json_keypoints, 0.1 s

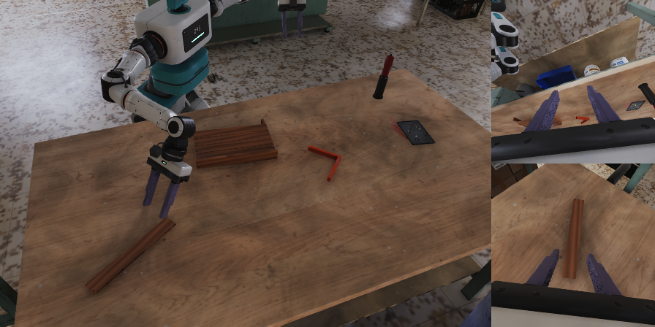R 427 -741 872, -13 -54 -83, -97 24 0, 62. L 445 388 940, 29 -50 -82, 87 50 0, 62. Base. Camera 939 -1209 1693, -30 64 -70, 90 43 0
{"right": {"points": [442.6, -676.8, 972.5, 466.7, -751.1, 872.5, 387.3, -731.5, 872.4]}, "left": {"points": [409.5, 448.0, 1038.2, 480.2, 408.7, 940.5, 408.9, 367.4, 940.1]}, "base": [0.0, 0.0, 0.000]}

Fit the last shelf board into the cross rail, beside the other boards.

{"right": {"points": [440.3, -687.1, 979.4, 465.1, -756.0, 875.8, 385.9, -735.7, 875.7]}, "left": {"points": [409.6, 448.0, 1038.3, 480.4, 408.8, 940.6, 409.0, 367.5, 940.2]}}
